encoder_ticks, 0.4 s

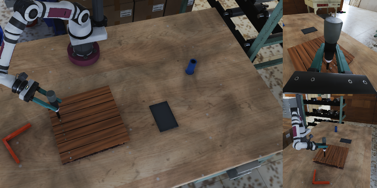R joints 56 47 93 32 103 6, 392 -185 197, 58 74 -33, 78 -62 -1, 29. Camera 1003 -117 1210, -47 24 -85, 32 94 8
2681,2581,3111,2412,3225,2112,29

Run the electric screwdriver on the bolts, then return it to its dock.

2661,2656,2989,2297,3327,2071,0
